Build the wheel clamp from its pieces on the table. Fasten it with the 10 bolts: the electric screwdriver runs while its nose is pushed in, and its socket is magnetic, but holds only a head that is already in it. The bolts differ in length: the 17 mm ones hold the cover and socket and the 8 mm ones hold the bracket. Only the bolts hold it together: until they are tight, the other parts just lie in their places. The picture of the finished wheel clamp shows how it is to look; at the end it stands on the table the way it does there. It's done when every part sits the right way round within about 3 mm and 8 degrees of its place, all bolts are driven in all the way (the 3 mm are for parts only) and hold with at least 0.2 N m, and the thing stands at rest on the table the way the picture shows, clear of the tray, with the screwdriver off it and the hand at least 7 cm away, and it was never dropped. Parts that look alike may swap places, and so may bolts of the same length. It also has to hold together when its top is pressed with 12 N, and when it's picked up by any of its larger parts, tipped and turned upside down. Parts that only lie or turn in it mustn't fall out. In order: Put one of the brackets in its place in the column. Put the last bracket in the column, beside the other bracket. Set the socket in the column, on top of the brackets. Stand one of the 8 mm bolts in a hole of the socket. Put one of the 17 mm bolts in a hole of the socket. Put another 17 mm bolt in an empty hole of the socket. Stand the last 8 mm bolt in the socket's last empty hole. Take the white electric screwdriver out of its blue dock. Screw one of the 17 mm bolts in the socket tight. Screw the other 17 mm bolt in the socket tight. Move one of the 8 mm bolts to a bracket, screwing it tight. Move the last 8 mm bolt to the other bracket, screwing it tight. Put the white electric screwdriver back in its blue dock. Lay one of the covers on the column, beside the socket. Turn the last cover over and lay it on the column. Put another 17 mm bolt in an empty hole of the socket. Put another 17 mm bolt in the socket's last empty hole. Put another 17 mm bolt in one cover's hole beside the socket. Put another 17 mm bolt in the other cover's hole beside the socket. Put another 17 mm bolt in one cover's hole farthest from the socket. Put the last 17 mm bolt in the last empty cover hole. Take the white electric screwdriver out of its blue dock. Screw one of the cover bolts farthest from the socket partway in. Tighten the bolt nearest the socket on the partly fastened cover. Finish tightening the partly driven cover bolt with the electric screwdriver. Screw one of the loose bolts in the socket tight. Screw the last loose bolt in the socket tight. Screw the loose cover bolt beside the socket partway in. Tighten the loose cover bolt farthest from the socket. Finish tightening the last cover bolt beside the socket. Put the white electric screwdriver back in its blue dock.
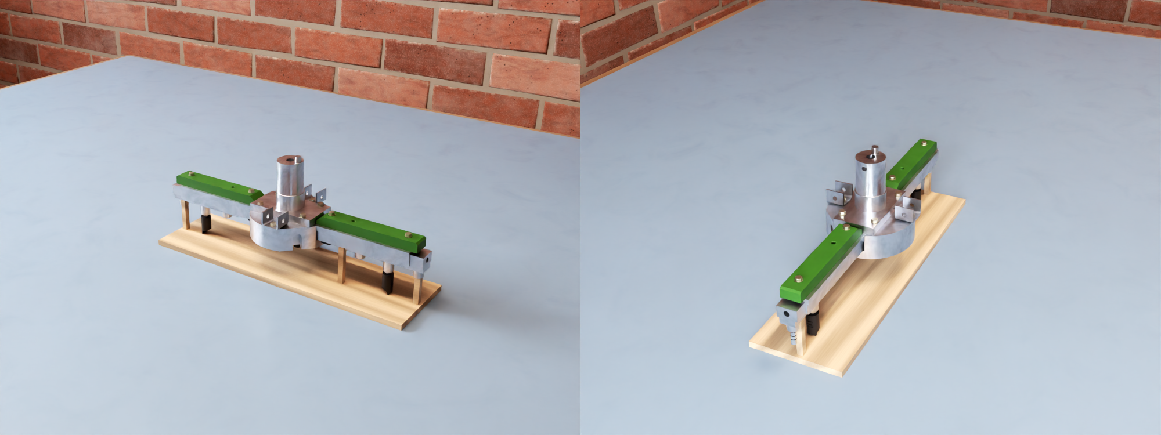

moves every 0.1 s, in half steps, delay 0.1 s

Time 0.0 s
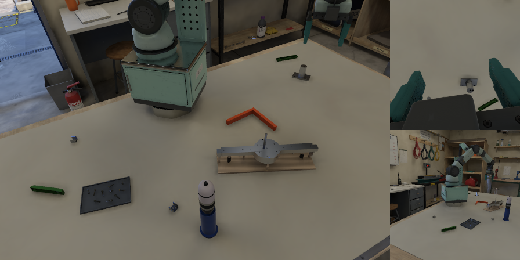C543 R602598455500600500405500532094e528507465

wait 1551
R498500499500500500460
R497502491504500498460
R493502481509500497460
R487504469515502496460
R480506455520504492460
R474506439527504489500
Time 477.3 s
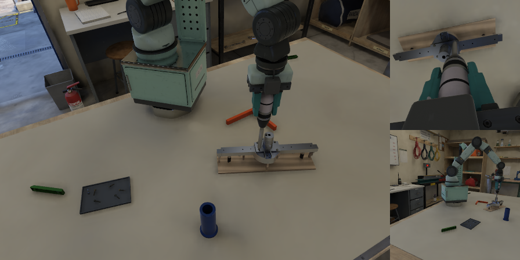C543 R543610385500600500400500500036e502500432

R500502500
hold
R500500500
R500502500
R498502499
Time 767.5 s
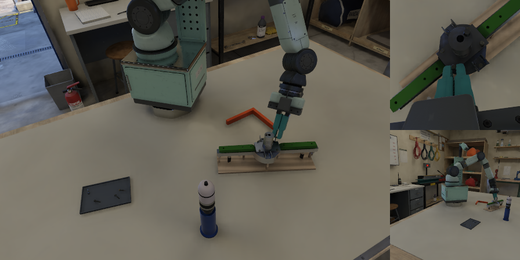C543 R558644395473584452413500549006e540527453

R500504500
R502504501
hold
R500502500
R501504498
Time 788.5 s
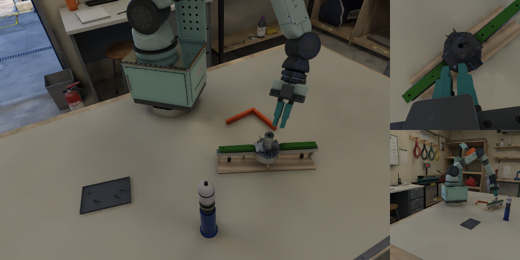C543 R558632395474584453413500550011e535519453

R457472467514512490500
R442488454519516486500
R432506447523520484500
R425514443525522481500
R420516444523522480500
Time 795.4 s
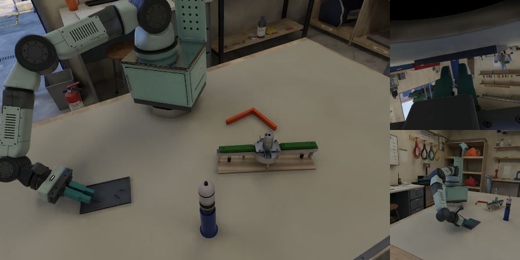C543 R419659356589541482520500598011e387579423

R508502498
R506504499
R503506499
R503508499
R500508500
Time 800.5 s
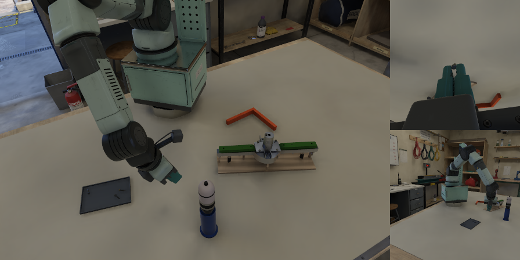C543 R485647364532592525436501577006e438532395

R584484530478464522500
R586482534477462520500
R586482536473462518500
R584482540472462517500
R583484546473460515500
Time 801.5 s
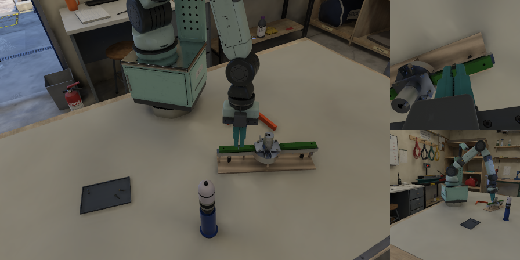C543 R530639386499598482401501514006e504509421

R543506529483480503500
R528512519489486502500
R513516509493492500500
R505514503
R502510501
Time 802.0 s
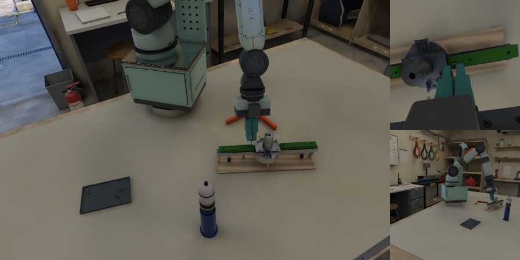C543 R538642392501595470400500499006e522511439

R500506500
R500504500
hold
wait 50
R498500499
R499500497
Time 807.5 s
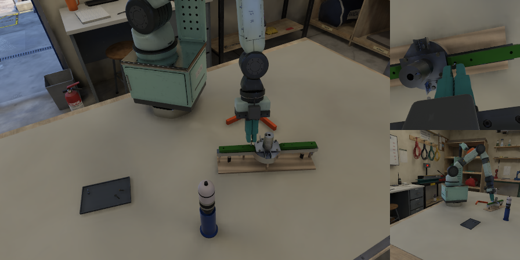C543 R538643392501595470400500499006e524513439

R499502497
hold
R500502500
R500502500
R500502500
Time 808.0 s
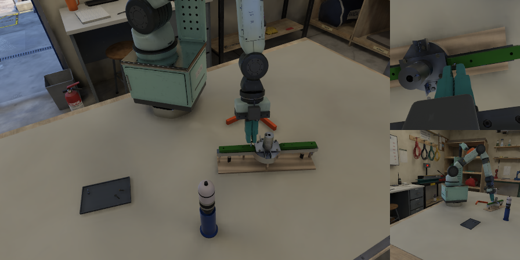C543 R538644392501595470400500499006e524513439

R500502500
R500504500
R500504500
R500504500
R500504500
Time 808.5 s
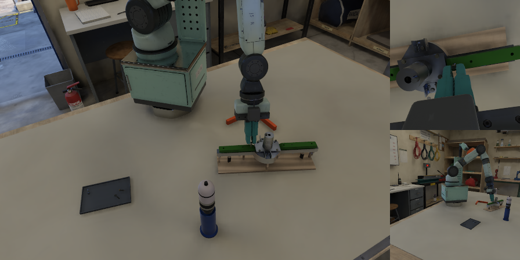C543 R538645392501595470400500499006e524514439

R500506500
R501506498
R503506499
R500506500
hold
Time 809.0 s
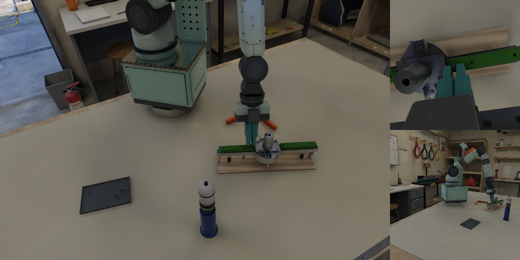C543 R538646392501595470400500499006e525515438

R499504502
hold
hold
hold
hold
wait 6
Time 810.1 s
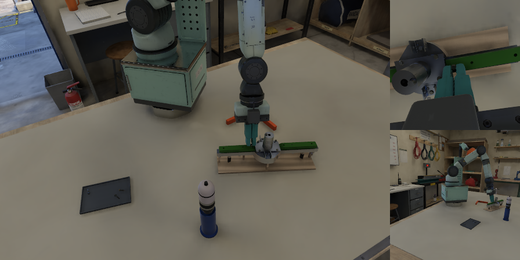C543 R538647392501595470400501499006e526516439

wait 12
R500500500502500501515
R500500500502500501505
hold
hold
hold
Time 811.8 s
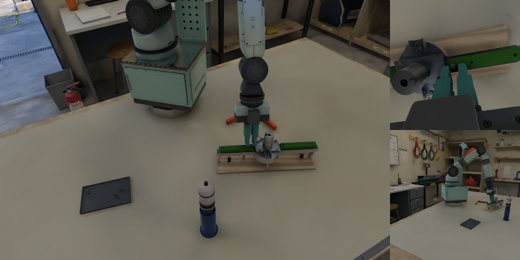C543 R538647392500596471400500499011e526515438

hold
hold
hold
hold
hold
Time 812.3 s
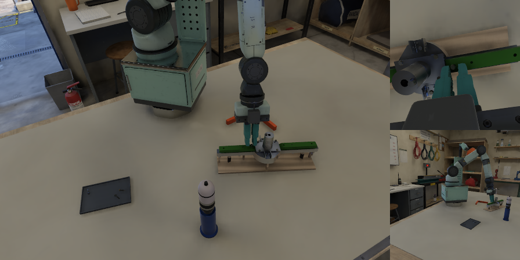C543 R538647392500596471400500499011e526515438

hold
hold
hold
hold
hold
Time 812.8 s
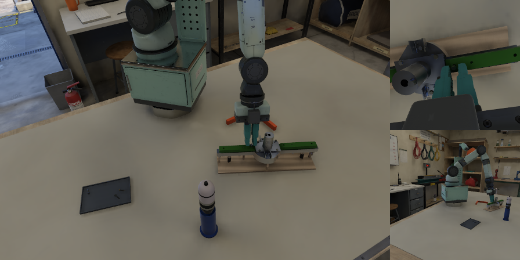C543 R538647392500596471400500499011e526515438

hold
hold
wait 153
R500496500
R500492500
R497482501501502498500
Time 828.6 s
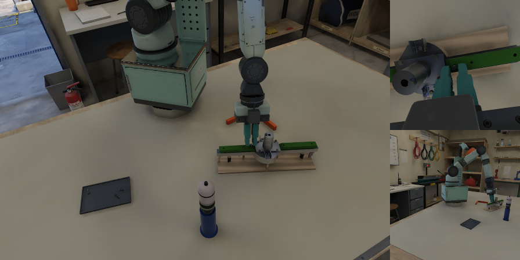C543 R538646392500596471400500499011e525515438

R494474498503504499503
R481472492508508498500e444470462
R468474486514514497500
R453482476518524498496
R440490467527530496500
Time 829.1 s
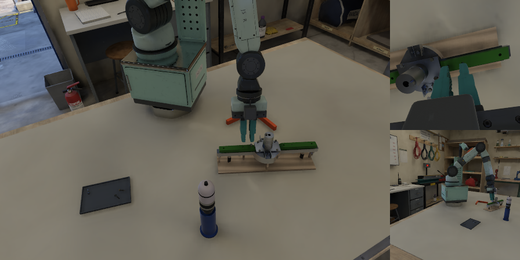C543 R534640390500597476400501506014e514509431

R428500464532534492500
R422508462534538489500
R416512463535540487500
R416510463532540485500e366538434
R415512465530538484500
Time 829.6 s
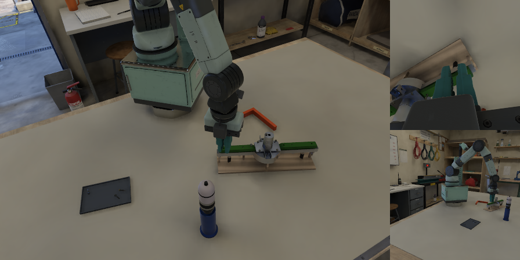C543 R515640380503600504408501539010e481512407

R413512468528538483500
R414512471526538479500
R411514474526538476500
R414516478524538475500
R414516478521538476500
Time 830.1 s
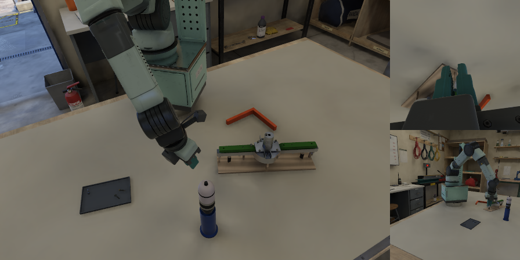C543 R491643371527593525428502570010e446524397

R410516480521538473500
R412516484517536471500e384566526
R408516486516538470500
R416512489513538470500
R415512491511538469500
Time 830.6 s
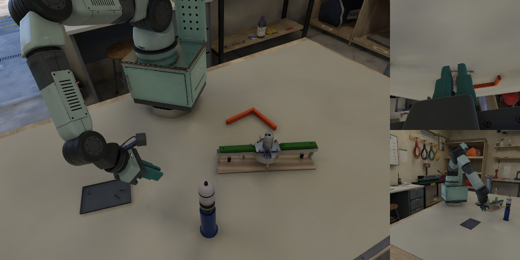C543 R466648366559576526458502591010e415541402

R413512493510538468500
R413514497507538468500
R415516501504536469500e425574565
R428518503502530472500
R442520500501526477500
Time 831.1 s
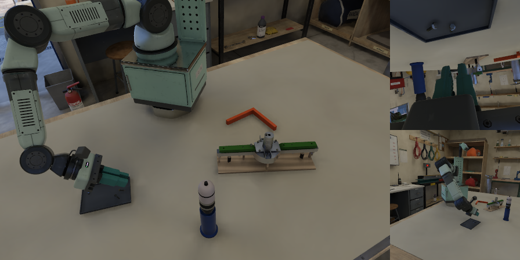C543 R443651364584553506493501600010e392560416

R461522498500518486500
R473524501499512490500
R487518501
R496514499
R498508499
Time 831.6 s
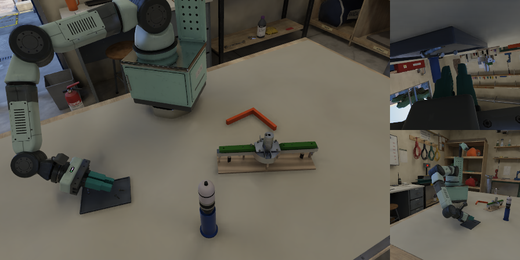C543 R432657364591541493508500600010e386573424

hold
hold
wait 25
R502500501
R506502502500502500500
R509502501
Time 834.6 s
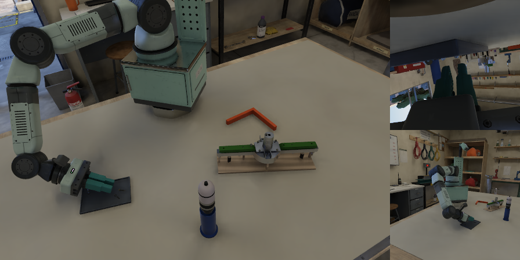C543 R433658364591541493508500600010e386573423

R510502499
R510502499
R511502502
R511502502
R509502501500502500500
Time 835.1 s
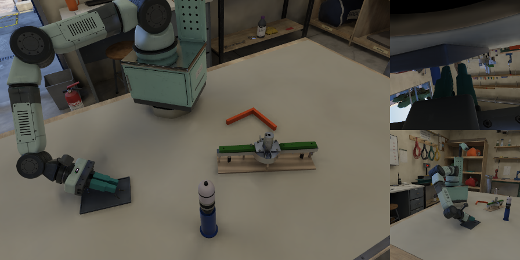C543 R436658365591541492509500600010e386573423

R509502501
R509502501
R507504500
R504506501
R503506499
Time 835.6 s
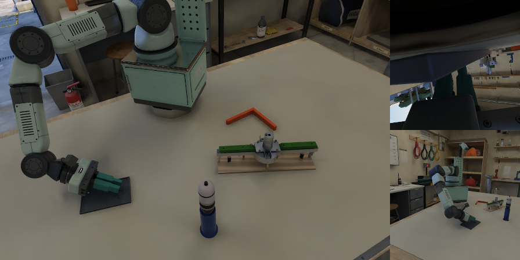C543 R438659365591541491510500600010e386573423

R500508500
R500508500
R500506500
R500504500
R499504502
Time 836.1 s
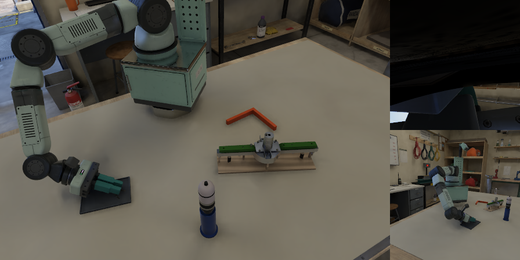C543 R438661365591541491510500600010e386575423

hold
R500502500
R500500500
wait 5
R500500500500500500490
hold
hold
hold
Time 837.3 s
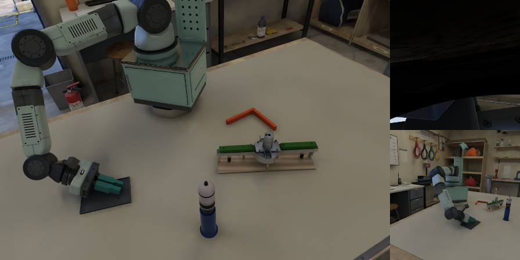C543 R438661365591541491510500600006e386575423

hold
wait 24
R498496499
R498488499
R503476499
R506466502501498503500
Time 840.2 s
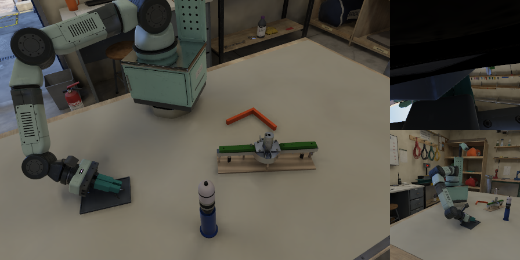C543 R438660365591541491510500600006e386574423

R514454500501494506500
R524442497500490507500
R535432495499486512500
R548426493500482514500
R558426493499478519500
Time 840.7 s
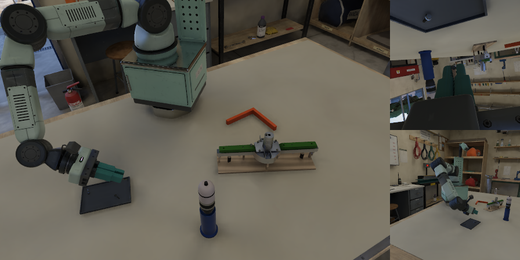C543 R444644364588548499501501600006e389559421

R564432495500474522500
R570438496499472523500
R576448498496472524500e570426467
R582458497493470524500
R586468497492468526500
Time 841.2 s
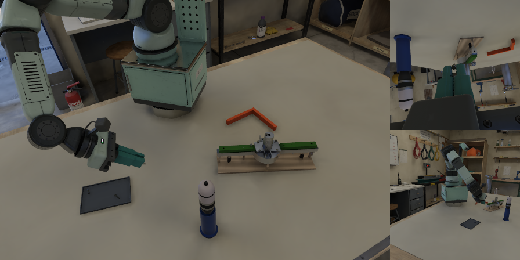C543 R463628363573566517476501597006e405535412

R585480499491468528500
R594488500488466528500
R596494504487464527500
R595498509485464526500e599470478
R592500514483466525500
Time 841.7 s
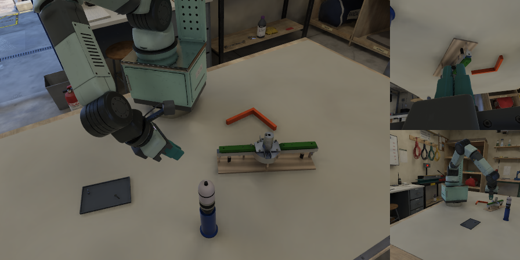C543 R489623364546584529446501584006e432522403

R593500516480466523500
R590500520478468522500
R595500520478466522500
R594498522477466520500
R595498527475466519500
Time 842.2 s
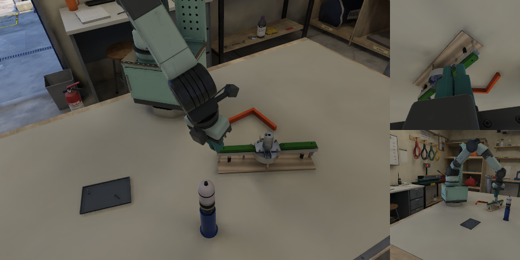C543 R514624369518596521421501562006e460514403

R591500532474466517500
R587504532474466514500
R586508536472466513500e588492535
R587512539473466511500
R589512540472464510500
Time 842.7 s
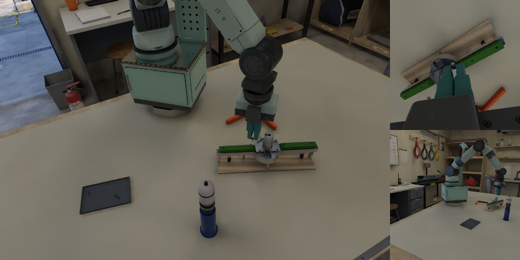C543 R539625379501600499406501533006e487510411

R588510542471466507500
R577514540473470504500
R569524537476474503500
R550534529482480502500
R536542522487484501500
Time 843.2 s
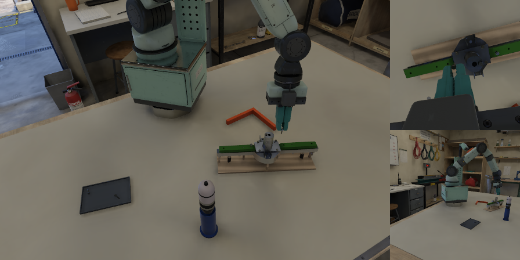C543 R560630390499597475400501505006e510510425

R520544513493492500500
R508544506
R502538501
R497528501
R497516501
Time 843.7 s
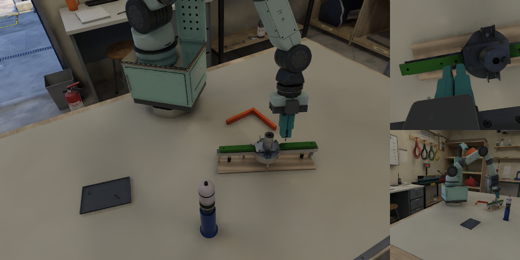C543 R564641392501596471400501500006e521517429

R497512501
R500506500
hold
hold
hold
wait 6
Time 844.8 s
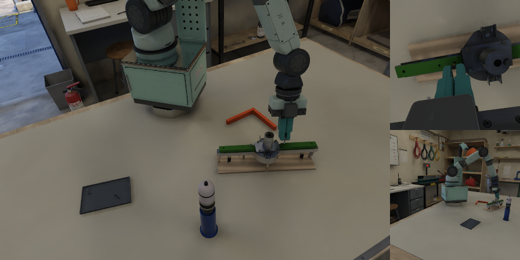C543 R563643392501596471400501500006e522519429

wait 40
R500502500
R499504497
hold
R498502499
hold
R500504500
hold
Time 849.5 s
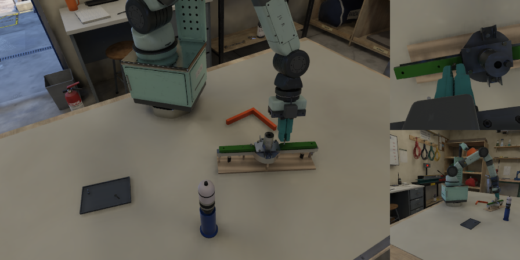C543 R563644392501596471400501500006e522519428

R500504500
hold
R500504500
R500506500
R498508499
